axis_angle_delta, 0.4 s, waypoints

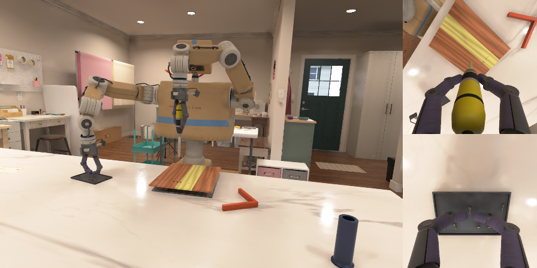R 434 -346 15, -10 2 -99, 23 97 0, 6, tips 0 -12 130, 0 11 131. L 398 43 260, -4 1 -100, 71 71 -2, 25, tips 0 21 145, 0 -20 146. Base. Camera 1320 360 378, -96 -24 -16, -24 97 4

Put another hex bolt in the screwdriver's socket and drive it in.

right position: 0.1 -0.1 -1.3; rotation: 0.07 -0.26 -0.96 1.4; gripper: 0.6; thumb: 0.0 0.0 -0.1; index: 0.0 0.0 0.0
left position: 0.0 0.0 0.1; gripper: 1.0; thumb: 0.0 -2.3 -1.0; index: 0.0 3.3 -1.6
